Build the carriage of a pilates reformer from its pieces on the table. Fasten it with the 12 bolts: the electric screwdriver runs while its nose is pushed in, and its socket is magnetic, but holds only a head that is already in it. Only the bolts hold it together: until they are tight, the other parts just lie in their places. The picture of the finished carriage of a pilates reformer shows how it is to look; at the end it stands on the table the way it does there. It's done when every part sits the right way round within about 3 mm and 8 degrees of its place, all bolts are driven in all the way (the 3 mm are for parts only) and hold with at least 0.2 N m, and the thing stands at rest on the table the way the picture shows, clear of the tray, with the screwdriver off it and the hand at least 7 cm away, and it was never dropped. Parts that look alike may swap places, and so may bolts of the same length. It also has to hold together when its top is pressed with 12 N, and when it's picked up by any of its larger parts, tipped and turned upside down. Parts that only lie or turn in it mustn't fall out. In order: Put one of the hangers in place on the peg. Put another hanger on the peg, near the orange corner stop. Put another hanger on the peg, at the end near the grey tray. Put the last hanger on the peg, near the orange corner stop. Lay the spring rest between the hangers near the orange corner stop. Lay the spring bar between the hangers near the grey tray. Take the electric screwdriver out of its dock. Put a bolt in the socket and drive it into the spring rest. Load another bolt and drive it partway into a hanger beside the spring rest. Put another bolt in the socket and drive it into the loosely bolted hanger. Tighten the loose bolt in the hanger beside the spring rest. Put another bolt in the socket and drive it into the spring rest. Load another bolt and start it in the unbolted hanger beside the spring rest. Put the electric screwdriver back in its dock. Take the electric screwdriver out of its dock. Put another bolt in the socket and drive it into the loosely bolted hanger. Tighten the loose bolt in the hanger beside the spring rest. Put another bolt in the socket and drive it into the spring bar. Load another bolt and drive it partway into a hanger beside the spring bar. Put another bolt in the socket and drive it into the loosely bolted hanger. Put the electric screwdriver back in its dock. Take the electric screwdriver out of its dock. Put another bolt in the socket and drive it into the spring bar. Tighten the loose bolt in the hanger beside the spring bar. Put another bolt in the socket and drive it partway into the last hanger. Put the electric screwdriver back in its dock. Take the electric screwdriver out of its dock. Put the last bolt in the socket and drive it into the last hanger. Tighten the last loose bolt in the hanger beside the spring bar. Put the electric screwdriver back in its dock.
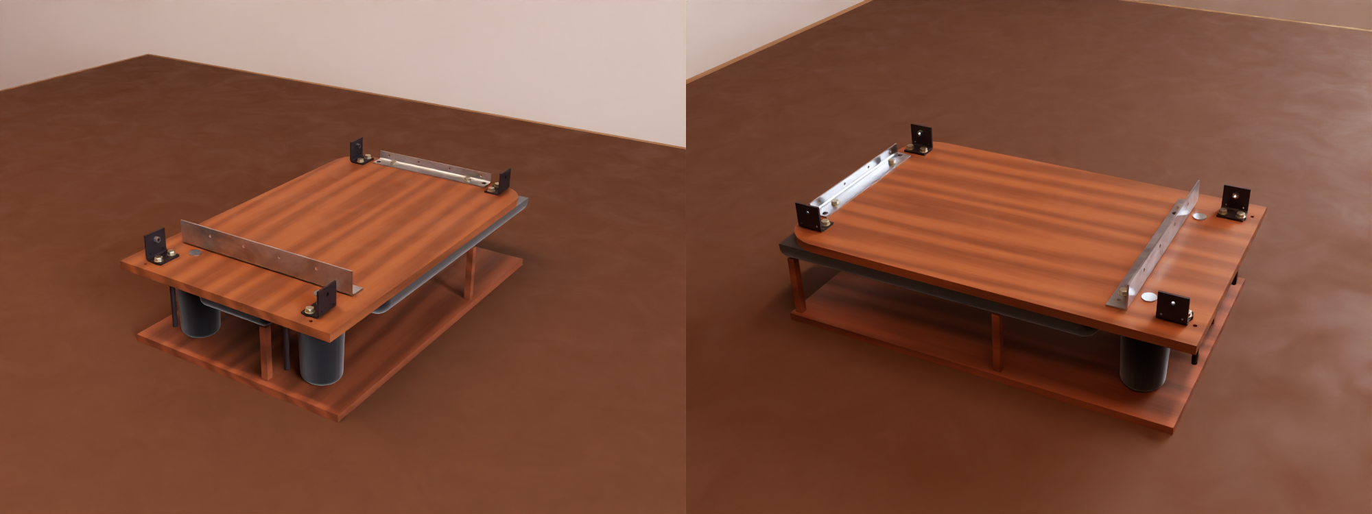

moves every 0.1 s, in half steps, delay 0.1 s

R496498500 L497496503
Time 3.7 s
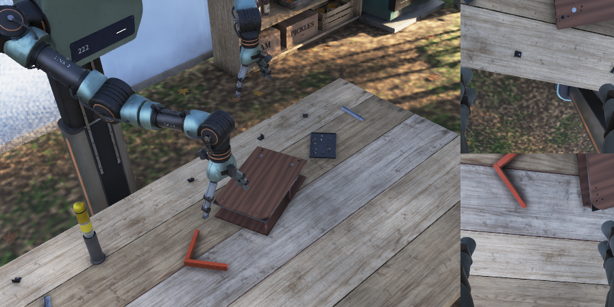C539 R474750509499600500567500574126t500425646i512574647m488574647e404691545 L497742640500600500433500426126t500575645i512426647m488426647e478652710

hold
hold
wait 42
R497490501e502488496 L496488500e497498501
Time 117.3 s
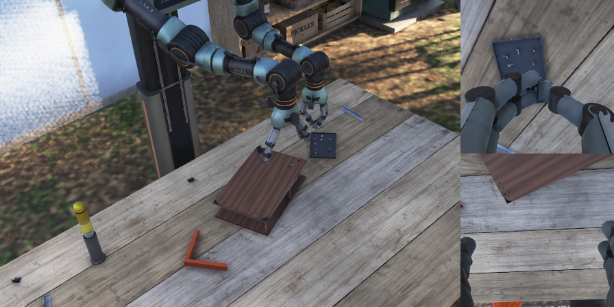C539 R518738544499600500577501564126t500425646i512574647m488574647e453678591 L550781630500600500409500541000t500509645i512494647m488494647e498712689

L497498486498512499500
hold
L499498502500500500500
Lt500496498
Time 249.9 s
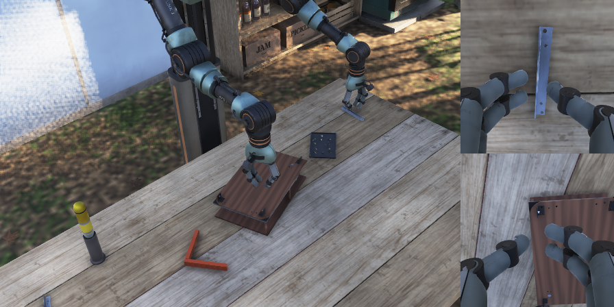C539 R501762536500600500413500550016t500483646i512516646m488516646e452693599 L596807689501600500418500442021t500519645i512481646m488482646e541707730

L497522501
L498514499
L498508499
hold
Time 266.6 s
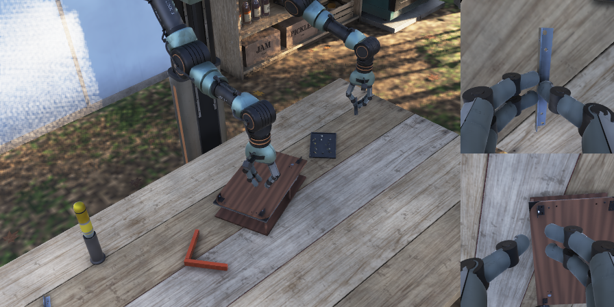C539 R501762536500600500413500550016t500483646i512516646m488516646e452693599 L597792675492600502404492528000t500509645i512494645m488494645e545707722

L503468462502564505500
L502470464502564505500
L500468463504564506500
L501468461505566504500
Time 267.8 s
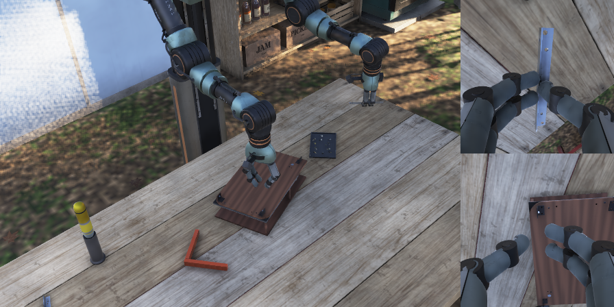C539 R501762536500600500413500550016t500483646i512516646m488516646e452693599 L599774650504597523517477596000t500509645i512494645m488495645e544704695

L499480471505554498500
L499490480503540499500
L501494487503526499500
L500496496500512500500
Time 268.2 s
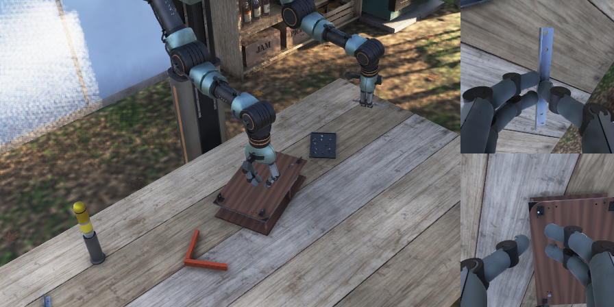C539 R501762536500600500413500550016t500483646i512516646m488516646e452693599 L600772645512597523546474585000t500509645i512494645m488495645e541704691

L500498500
L498498504500500500500
L498498504
hold
hold
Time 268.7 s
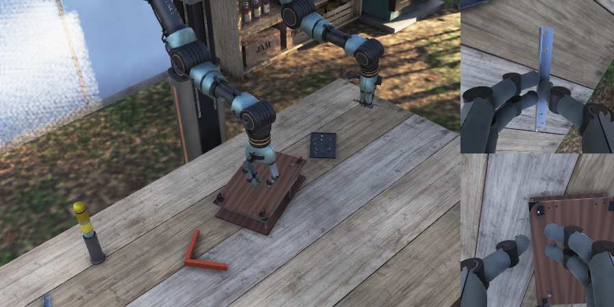C539 R501762536500600500413500550016t500483646i512516646m488516646e452693599 L600772644512597523547474584000t500509645i512494645m488495645e541704691

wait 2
B500497500
B500491500
B500484500
B500477500
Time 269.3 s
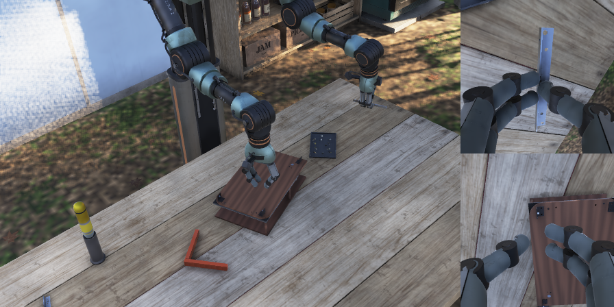C539 R500762535500600500413500550016t500483646i512516646m488516646e450693597 L598772643512597522547475584000t500509645i512494645m488495645e538704689

B499469500
B499463500
B499457500
B499451499
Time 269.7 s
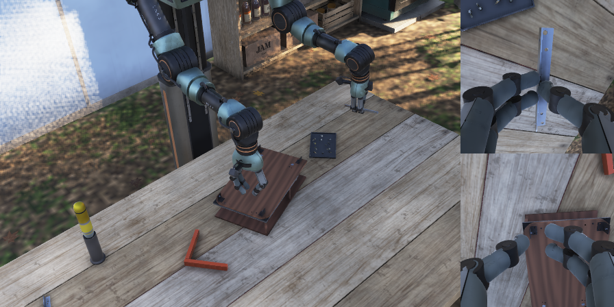C539 R488762526500600500413500550016t500483646i512516646m488516646e437693587 L587772634512597523547475584000t500509645i512494645m488495645e526704679

B499446499
B499441500
B499439500
Li500505498 B499436499
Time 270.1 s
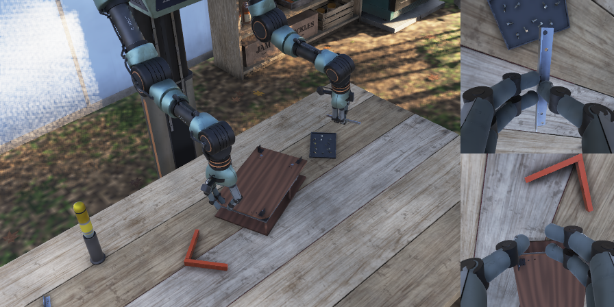C539 R469762511500600500413500550016t500483646i512516646m488516646e417693572 L567772619512597523548474584000t500509645i512494645m488495645e506704663

Lt500495498 B499432499
B499430500
B499429500
B499429499
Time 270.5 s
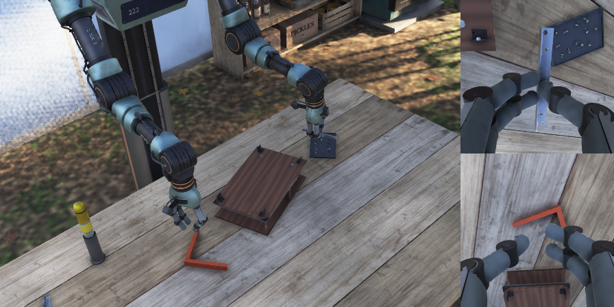C539 R445762492500600500413500550016t500483646i512516646m488516646e393693553 L544772600512597523548474584000t500509645i512495645m488495645e482704644

B498429499
B498431500
B499432500
B499436499
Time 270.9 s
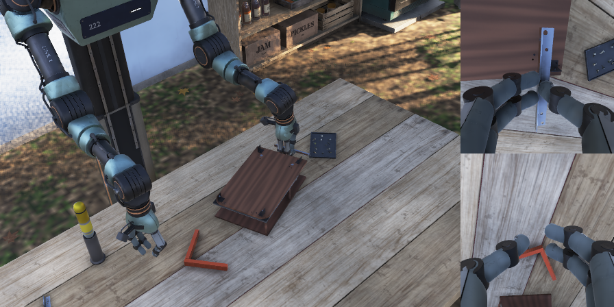C539 R420762473500600500414500550016t500483646i512516646m488516646e368693534 L519772580512597523548474584000t500509645i512495645m488495645e457704625

B499440499
B499443500
B499449500
B499454500
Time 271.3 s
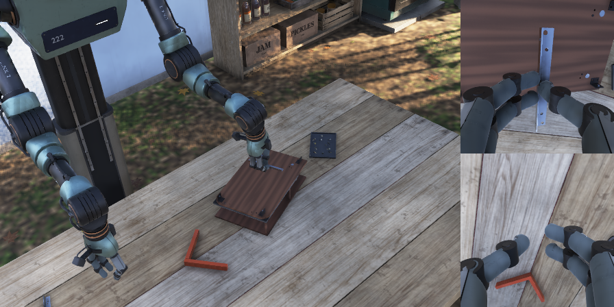C539 R399763456500600500414500550016t500483646i512516646m488516646e348693518 L498772564512597523548474584000t500509645i512495645m488495645e438704610

B500460500
B500465500
B499473500
B499481500
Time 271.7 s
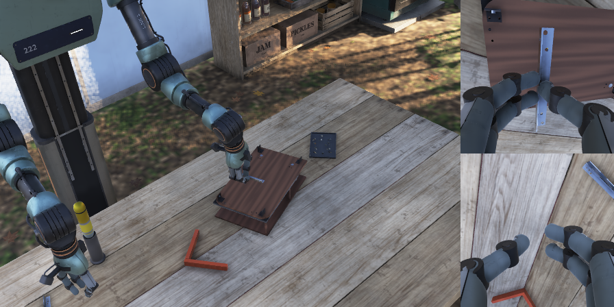C539 R385763446500600500414500550016t500483646i512516646m488516646e336693509 L484772553512597523548474584000t500509645i512495645m488495645e425704600

B500487500
hold
hold
hold
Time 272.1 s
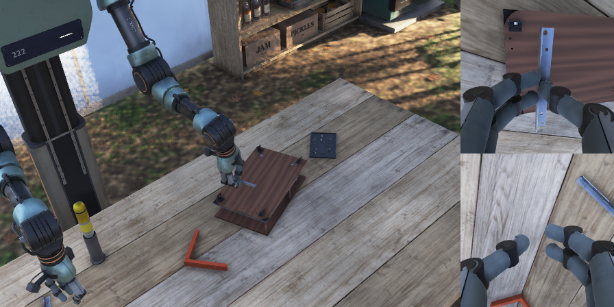C539 R382763443500600500414500550016t500483646i512516646m488516646e334693507 L481771551512597523548474584000t500509645i512495645m488495645e423704598

hold
hold
hold
Li500506498
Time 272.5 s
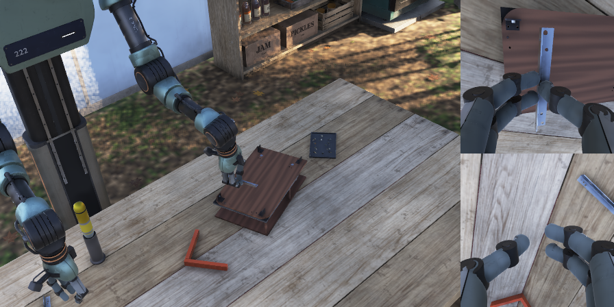C539 R382762443500600500414500550016t500483646i512516646m488516646e334693507 L482772551512597523548474584000t500509645i512495645m488495645e423704598

hold
hold
hold
hold
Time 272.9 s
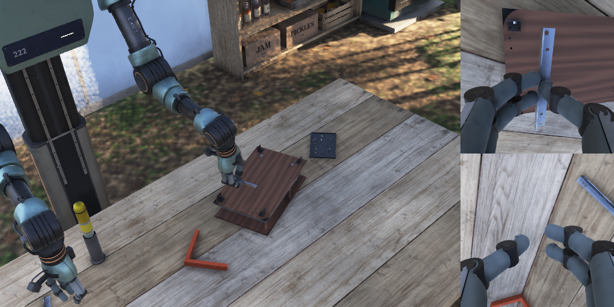C539 R382763443500600500414500550016t500483646i512516646m488516646e334693507 L481772551512597523548474584000t500510646i512495645m488495645e423704598

hold
hold
hold
R499504502 L499504502
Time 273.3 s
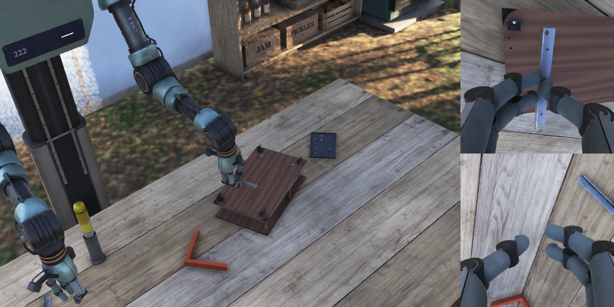C539 R382762443500600500414500550016t500483646i512516646m488516646e334693507 L481772551512597523548474584000t500510646i512495645m488495645e423704598

R499520502e503518497 L499520502e503520497
R498534504e503538497 L499534502e502538496
R497538503e501544498 L497538501e501546498
R498530499e502532496 L500530500e502534496
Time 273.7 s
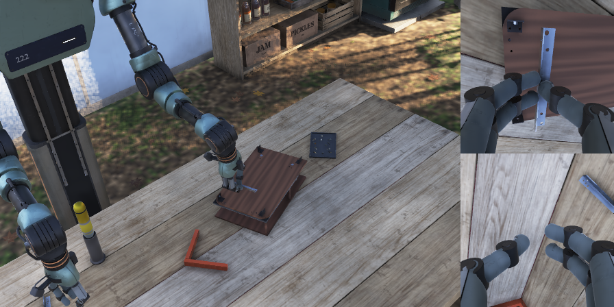C539 R382769443500600500414500550016t500483646i512516646m488516646e334700507 L481779551512597523548474584000t500510646i512495645m488495645e423710598

R497518501 L497518501
Li500505497
Lm500504499
L498498504
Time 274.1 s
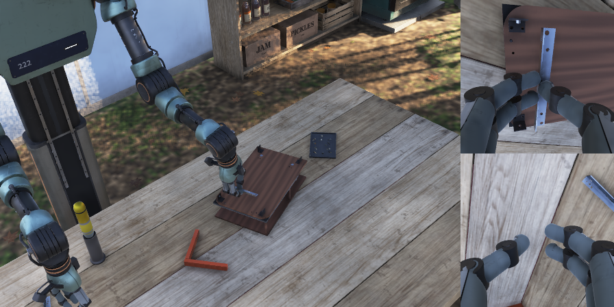C539 R382772443500600500414500550016t500483646i512516646m488516646e334702506 L481781551512597523548474584000t500510646i512495645m488495646e423712598

hold
Lm500505498
hold
hold
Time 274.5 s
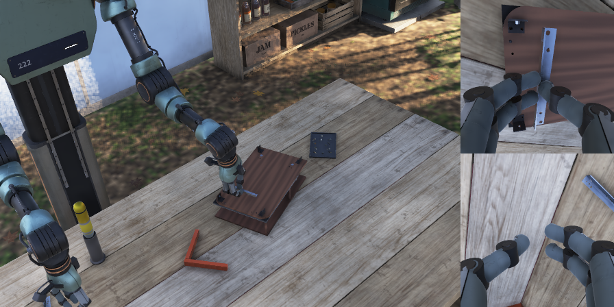C539 R382772443500600500414500550016t500483646i512516646m488516646e334702506 L481781551512597523548474584000t500510646i512495645m488495646e423712598

hold
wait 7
Li500504498
hold
hold
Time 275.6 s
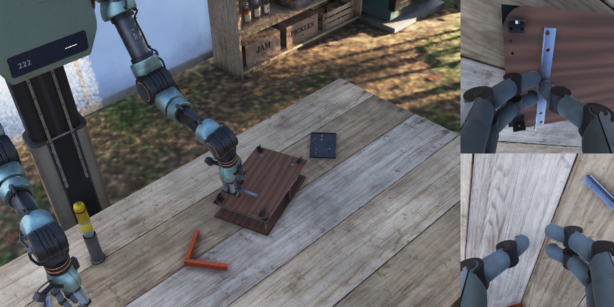C539 R382772443500600500414500550016t500483646i512516646m488516646e334702506 L481781551512597523548474584000t500510646i512495645m488495646e423712598

Li500505498m500506498
hold
hold
hold
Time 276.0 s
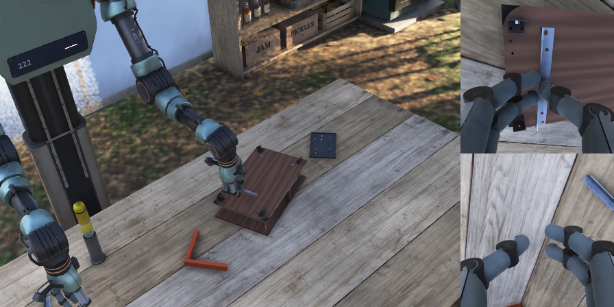C539 R382772443500600500414500550016t500483646i512516646m488516646e334702506 L481781551512597523548474584000t500510646i512495645m488495646e423712598

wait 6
Lm500505497
hold
hold
hold
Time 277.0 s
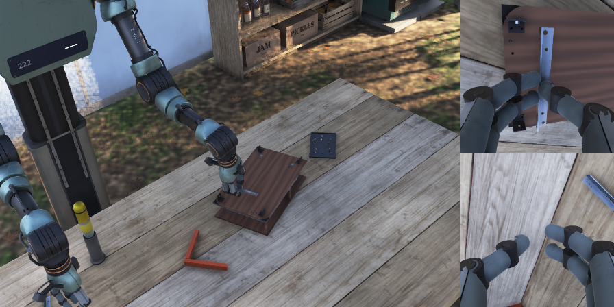C539 R382772443500600500414500550016t500483646i512516646m488516646e334702506 L481781551512597523548474584000t500510646i512495645m488495645e423712598

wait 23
L498500499t500492497i500503500m500503499
L498508488495500502500
L497518475490500504500i500503499
L498528469489502506500m500504498
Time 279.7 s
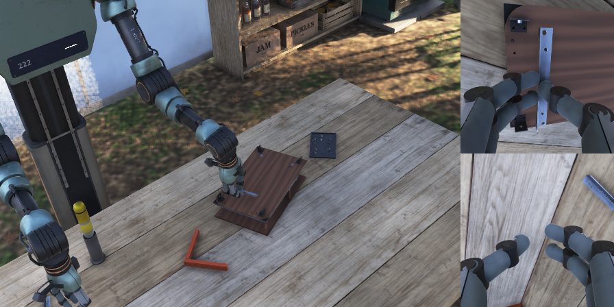C539 R382772443500600500414500550016t500483646i512516646m488516646e334702506 L481783549511597520548477585000t500509646i512494646m488495646e424711596

L499536467489502506500
L498534478491500505500
L496528494
L497520501498500499500
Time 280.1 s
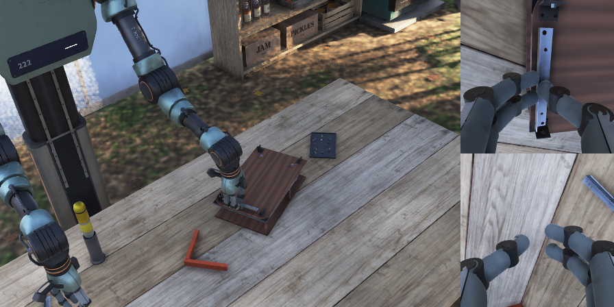C539 R382772443500600500414500550016t500483646i512516646m488516646e334702506 L481791543507599514550485585000t500509645i512494646m488494646e427708592

L499508502
hold
hold
hold
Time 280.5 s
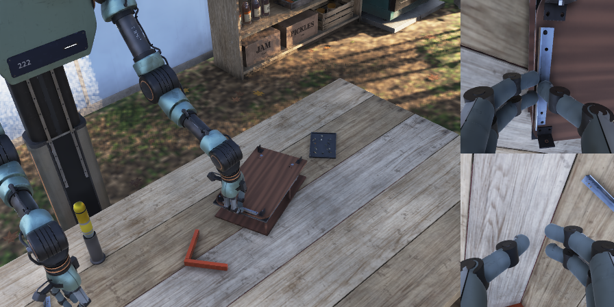C539 R382772444500600500414500550016t500483646i512516646m488516646e334702506 L481792543508599513550485585000t500509645i512494646m488494646e428708592

hold
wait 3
Lt500494497
Lt500498499i500501499m500502499
Lt500501500i500499500m500499500
